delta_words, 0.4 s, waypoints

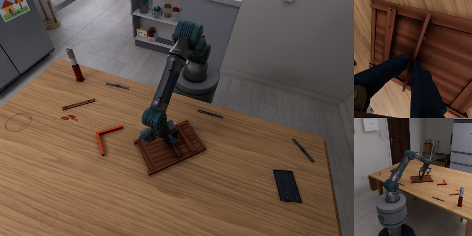R 45 857 516, 31 94 16, -83 35 -44, 12. Base. Camera 887, 7 79 61, 100 -9 0

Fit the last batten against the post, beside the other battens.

R left 14 down 3 near 6 tipaway 0
